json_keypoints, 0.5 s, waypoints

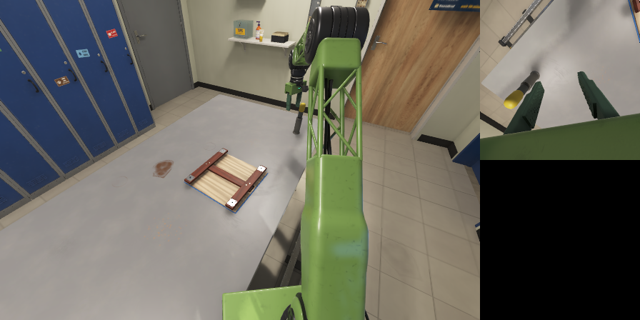R 984 -193 248, -6 -4 -100, -50 87 -1, 63. Base. Head -5 42. Camera 23 187 748, 74 -7 -67, -9 -100 0
{"arm": {"points": [991.3, -188.6, 367.8, 1005.0, -229.3, 248.4, 963.9, -157.4, 247.9]}, "base": [0.0, 0.0, 0.000], "head": [-0.089, 0.733]}

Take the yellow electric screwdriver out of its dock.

{"arm": {"points": [1089.4, -286.4, 406.2, 1103.7, -327.5, 286.2, 1072.7, -246.4, 286.2]}, "base": [-0.2, 0.1, 0.000], "head": [-0.086, 0.734]}
